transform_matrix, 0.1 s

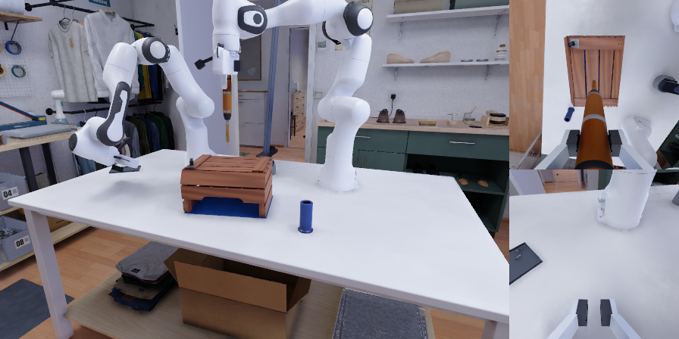R 344 -533 86, -83 19 -53, 22 97 1, 13. L 415 13 443, 2 -3 -100, -97 -23 -1, 31. Camera 1372 523 468, -88 -38 -29, -39 92 -1
right matrix: -0.517 0.222 -0.827 0.344 0.109 0.975 0.194 -0.533 0.849 0.010 -0.528 0.086; gripper: 0.013
left matrix: 0.226 -0.974 0.017 0.415 -0.974 -0.227 -0.030 0.013 0.033 -0.010 -0.999 0.443; gripper: 0.031

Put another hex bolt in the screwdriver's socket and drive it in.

right matrix: -0.621 -0.038 -0.783 0.347 -0.024 0.999 -0.029 -0.579 0.783 0.001 -0.622 0.083; gripper: 0.009
left matrix: 0.230 -0.973 0.016 0.420 -0.973 -0.231 -0.024 0.066 0.027 -0.010 -1.000 0.440; gripper: 0.000
